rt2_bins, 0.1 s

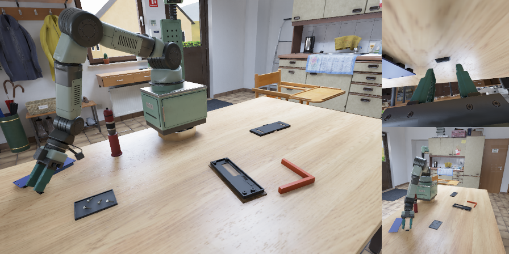R 118 -606 792, 29 -64 -71, 91 41 0, 42. Camera 888 -491 1195, -78 50 -37, 56 82 -6

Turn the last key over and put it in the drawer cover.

0 127 129 126 128 128 128 150
